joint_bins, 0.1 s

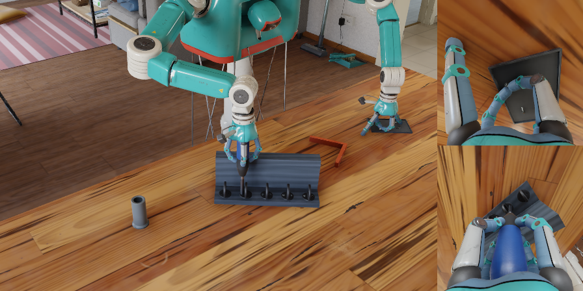R joints 40 71 -50 98 77 -80 -106, 433 -422 909, 1 1 -100, -75 66 0, 28, tips 0 -20 123, 20 0 122, 0 21 123, -22 0 122. L joints 76 33 -119 65 -75 42 -153, 501 248 762, 0 1 -100, -96 29 0, 0, tips 0 6 111, 89 0 114, 0 -5 110, -90 0 114. Torso joints 521. Base. Camera 1240 -1269 1702, -62 57 -54, 68 73 0

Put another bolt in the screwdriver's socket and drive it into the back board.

128 128 128 128 128 128 128 27 128 128 128 128 128 128 128 128 128 128 128 128 129 129 128 130 128 128 129 0 128 128 128 128 128 128 128 128 128 128 128 128 128 128 128 128
